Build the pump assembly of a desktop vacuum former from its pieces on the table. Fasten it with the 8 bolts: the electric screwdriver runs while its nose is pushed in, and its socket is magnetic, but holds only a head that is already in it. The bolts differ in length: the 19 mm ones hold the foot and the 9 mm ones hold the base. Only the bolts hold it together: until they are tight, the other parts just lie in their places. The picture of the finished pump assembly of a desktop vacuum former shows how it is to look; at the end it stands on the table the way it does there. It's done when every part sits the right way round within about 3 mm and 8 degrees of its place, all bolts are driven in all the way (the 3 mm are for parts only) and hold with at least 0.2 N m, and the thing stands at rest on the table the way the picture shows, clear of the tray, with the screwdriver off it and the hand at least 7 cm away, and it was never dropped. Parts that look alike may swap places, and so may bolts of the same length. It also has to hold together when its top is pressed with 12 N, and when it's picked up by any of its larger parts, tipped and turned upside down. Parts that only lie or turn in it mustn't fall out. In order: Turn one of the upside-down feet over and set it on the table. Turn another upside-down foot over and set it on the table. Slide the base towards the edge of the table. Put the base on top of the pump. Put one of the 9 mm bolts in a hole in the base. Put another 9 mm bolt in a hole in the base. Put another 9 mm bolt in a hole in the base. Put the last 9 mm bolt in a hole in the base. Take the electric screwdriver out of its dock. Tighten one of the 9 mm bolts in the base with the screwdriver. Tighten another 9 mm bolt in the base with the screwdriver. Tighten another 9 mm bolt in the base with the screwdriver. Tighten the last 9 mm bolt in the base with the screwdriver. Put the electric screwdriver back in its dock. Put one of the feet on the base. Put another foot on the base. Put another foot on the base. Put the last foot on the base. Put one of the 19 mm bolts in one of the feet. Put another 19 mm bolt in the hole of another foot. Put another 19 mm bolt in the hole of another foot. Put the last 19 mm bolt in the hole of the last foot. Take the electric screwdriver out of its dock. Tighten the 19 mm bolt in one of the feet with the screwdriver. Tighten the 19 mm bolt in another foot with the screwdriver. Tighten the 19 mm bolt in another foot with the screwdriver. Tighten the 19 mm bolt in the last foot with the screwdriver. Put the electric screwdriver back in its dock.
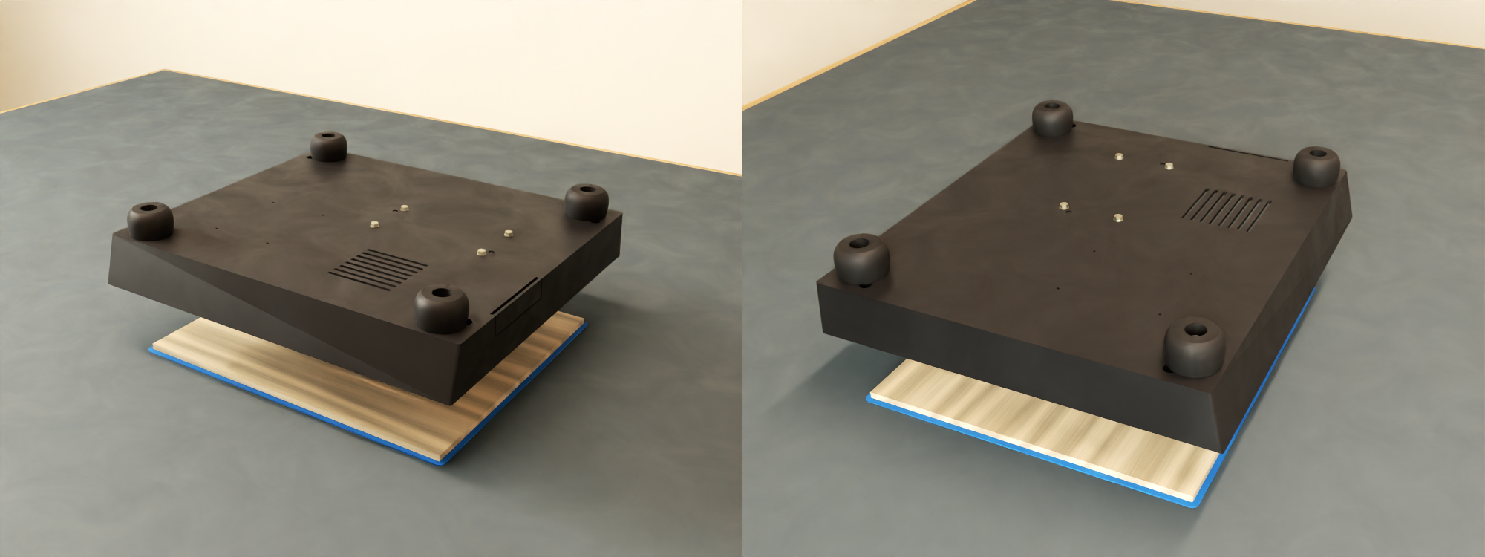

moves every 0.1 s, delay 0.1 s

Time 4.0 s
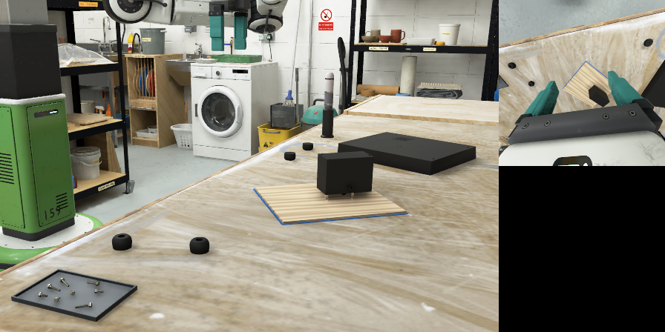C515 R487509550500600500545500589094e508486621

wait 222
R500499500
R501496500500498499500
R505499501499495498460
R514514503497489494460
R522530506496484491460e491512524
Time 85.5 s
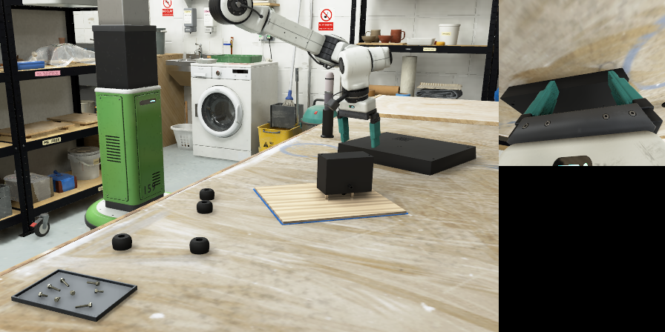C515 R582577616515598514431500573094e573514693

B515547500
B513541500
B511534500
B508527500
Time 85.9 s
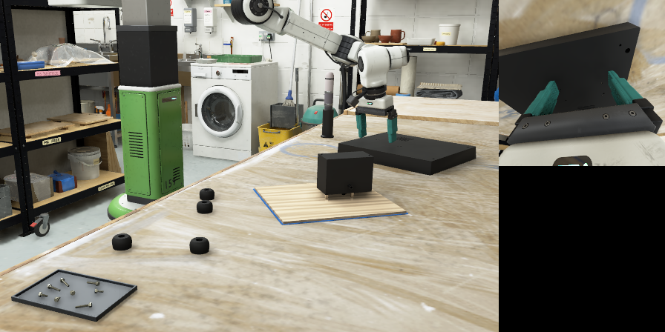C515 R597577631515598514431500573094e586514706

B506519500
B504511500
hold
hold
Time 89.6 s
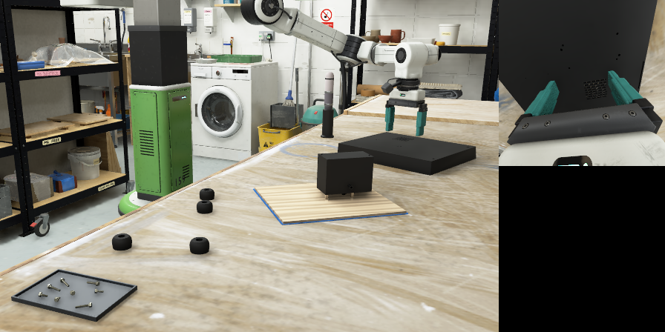C515 R622574638496600497432499573094e589514715

R553496508496500503500
R553496508
R552497507501500498500
R549499507504499496500e512482474
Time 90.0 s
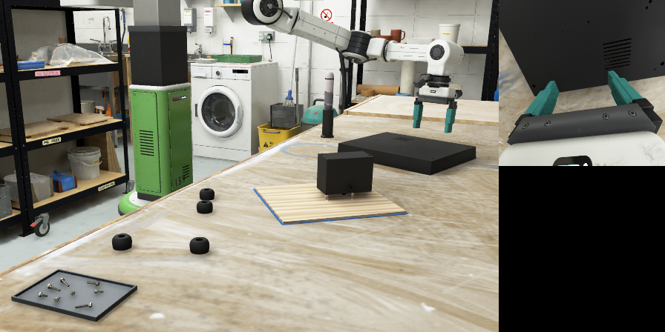C515 R644572642493600494432500573094e593510707

R544501507505499494500
R531504506504500495500
R518506504503500496500
R508504501
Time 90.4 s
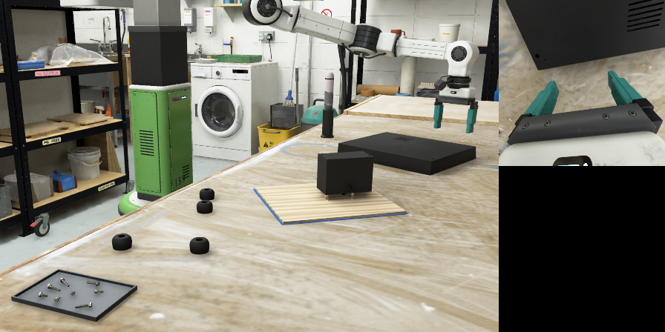C515 R658574644499600499431500573094e596505698

hold
R500500500
hold
hold
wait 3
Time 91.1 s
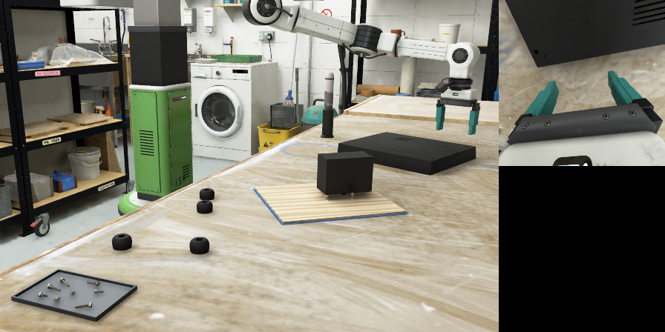C515 R658574644500600500431500573094e596505698

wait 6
R500502500
R500505500
R500510500
R500513500
R499515499
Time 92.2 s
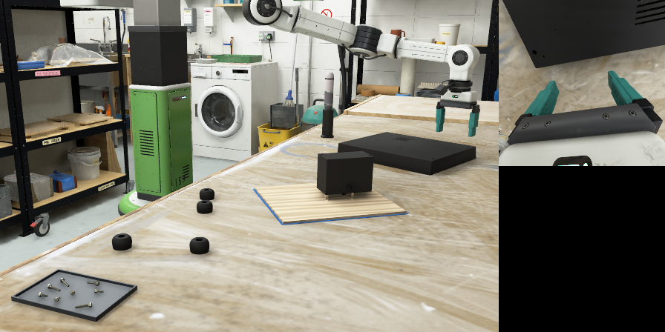C515 R659577644500600500431500573094e596507697

R498516499
R499515499
R499515500
R497513498
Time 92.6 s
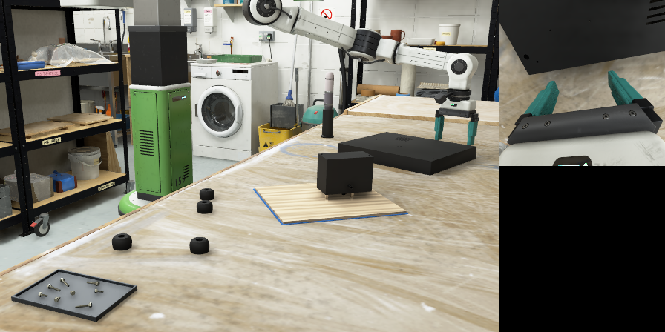C515 R658584644500600500431500573094e595511695

R494510494
R492505489500502500500
R490502484500505500500e500499495
R488500478500508500500
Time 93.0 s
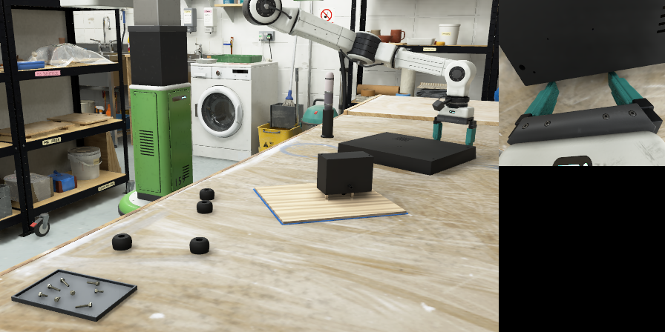C515 R656588641500600500432500574094e594512694

R485499471500510500500
R482500469500512500500
R481500469499512501500
R479501471499512501500
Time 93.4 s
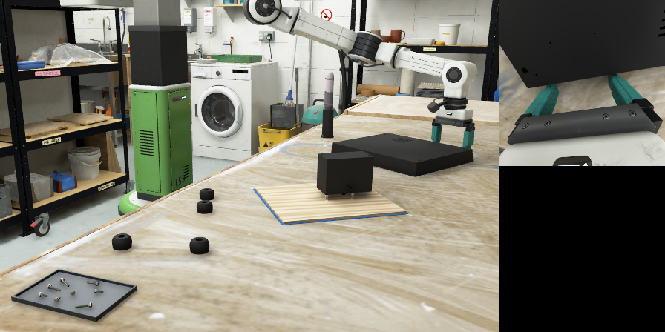C515 R650588630501600500444500583094e594512688

R478501472500513501500
R476501473500513500500e500500490
R476500473500512500500
R475500475500512500500
